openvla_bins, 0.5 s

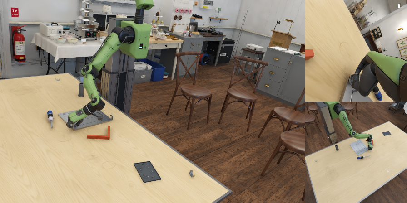R -492 156 1647, -49 65 58, -74 5 -67, 0, tips 18 39 106, 19 51 108, 6 45 62, -10 43 56. Base. Camera 1657, 15 -90 -40

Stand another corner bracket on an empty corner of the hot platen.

129 129 129 128 128 127 0 128 128 128 128 128 128 128 128 128 128 128 128 128 128 128
